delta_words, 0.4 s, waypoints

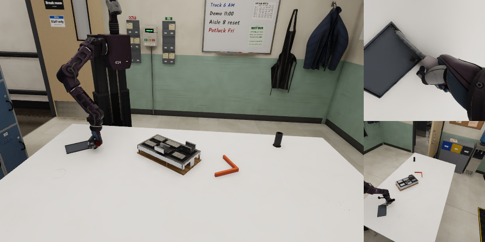R -504 653 1055, -57 63 -53, 58 76 29, 0, tips 30 53 87, 17 29 60, 5 28 60, -7 24 56, -18 24 54. Base. Camera 671, 1 41 91, 100 -2 0

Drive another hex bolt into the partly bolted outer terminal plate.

R left 2 down 3 away 3 tipaway 1 ccw 1 tipright 2t499502499i501509485m500510491r498511489l499510484 B500500500
